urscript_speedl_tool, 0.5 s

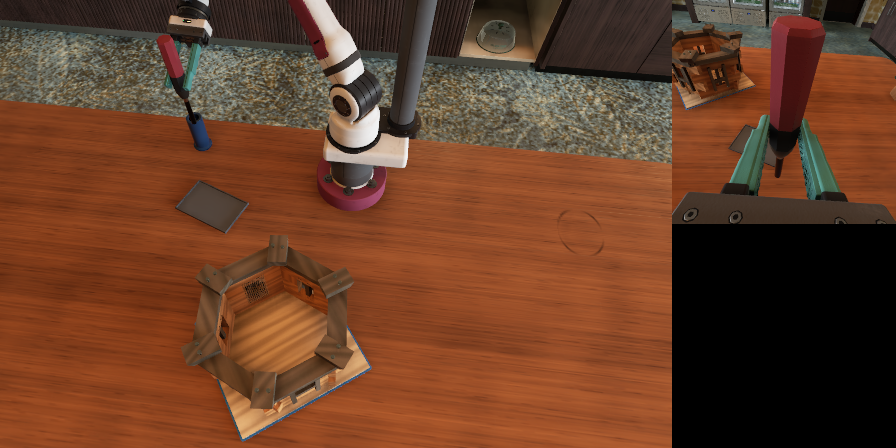R -329 675 772, -17 43 -89, -98 0 19, 30. Camera 936, 0 85 53, 100 0 0

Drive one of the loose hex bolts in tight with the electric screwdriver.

speedl(in_tool([0.120, -0.106, 0.156, 0.07, -0.01, -0.03]), a=5)
rq_move(254)
